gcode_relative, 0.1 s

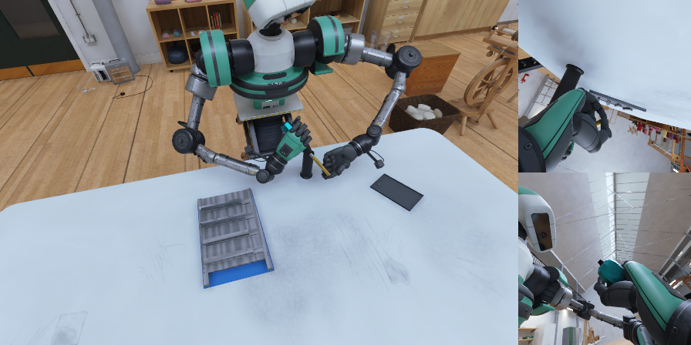R 312 43 227, -61 77 21, 49 16 86, 0, tips 36 64 103, 20 36 71, 6 35 71, -8 29 68, -20 28 67. L 459 87 95, 67 -74 8, 50 53 68, 0, tips 18 -40 106, 19 -52 108, 7 -45 63, -10 -43 56, -22 -42 51. Base. Camera 958 -240 694, -69 13 -71, 23 97 -5

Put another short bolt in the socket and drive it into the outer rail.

G4 P0
